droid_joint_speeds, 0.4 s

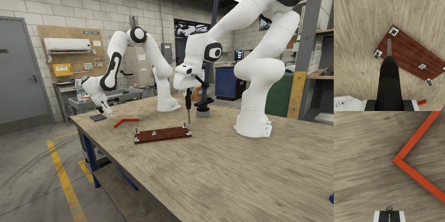R joints -18 25 10 126 -3 54 7, 518 -421 831, -40 8 -91, 22 98 0, 2. L joints 25 -36 17 168 30 43 -72, 308 130 1003, 0 -23 -97, 100 1 0, 28. Camera 923 667 1168, -62 -72 -30, -74 67 -7

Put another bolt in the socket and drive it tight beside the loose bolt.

[0.07, 0.02, 0.18, 0.01, 0.71, 0.37, 0.56, 1.00, 0.01, 0.09, -0.01, -0.10, -0.01, 0.00, -0.02, 1.00]
